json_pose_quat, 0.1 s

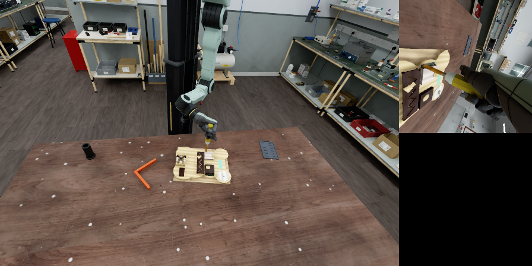R 362 -379 922, 65 -65 -40, 67 74 -10, 0, tips 80 115 95, 28 41 87, 7 39 69, -15 37 60. Base. Camera 618 -985 1592, -35 64 -68, 83 55 9
{"arm": {"position": [0.362, -0.379, 0.922], "rotation": [0.496, 0.275, 0.789, -0.236], "gripper": 0.000, "thumb": [0.080, 0.115, 0.095], "index": [0.028, 0.041, 0.087], "middle": [0.007, 0.039, 0.069], "ring": [-0.015, 0.037, 0.060]}, "base": [0.000, 0.000, 0.000]}

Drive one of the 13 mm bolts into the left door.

{"arm": {"position": [0.363, -0.379, 0.920], "rotation": [0.492, 0.276, 0.791, -0.235], "thumb": [0.079, 0.114, 0.096], "index": [0.028, 0.042, 0.084], "middle": [0.006, 0.042, 0.068], "ring": [-0.016, 0.042, 0.058]}}
